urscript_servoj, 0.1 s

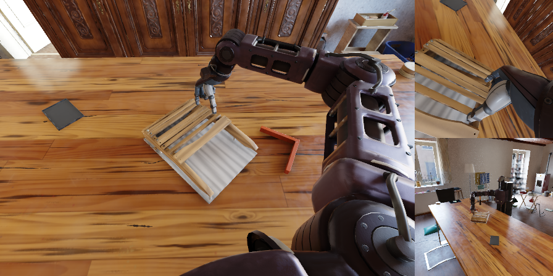R joints 85 56 -85 97 86 -68 29, 516 -201 103, -31 11 -95, 93 27 -27, 53, tips 13 -5 105, 12 84 105, 5 36 62, -8 34 56, -18 32 50. Torso joints 553. Base. Head -24 53. Camera 119 -33 506, 55 -24 -80, -41 -91 0
servoj([1.4909, 0.9826, -1.4850, 1.6912, 1.5095, -1.1892, 0.5146])
rq_move(89)
set_thumb([0.013, -0.005, 0.105])
set_index([0.012, 0.084, 0.105])
set_middle([0.005, 0.036, 0.062])
set_ring([-0.008, 0.034, 0.056])
set_little([-0.018, 0.032, 0.050])
set_torso([0.553])
set_base([0.000, 0.000, 0.0000])
set_head([-0.4190, 0.9263])

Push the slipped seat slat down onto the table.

servoj([1.4872, 0.9789, -1.4878, 1.6889, 1.5046, -1.1878, 0.5162])
set_thumb([0.013, -0.006, 0.104])
set_middle([0.005, 0.037, 0.063])
set_ring([-0.008, 0.033, 0.056])
set_little([-0.018, 0.032, 0.051])
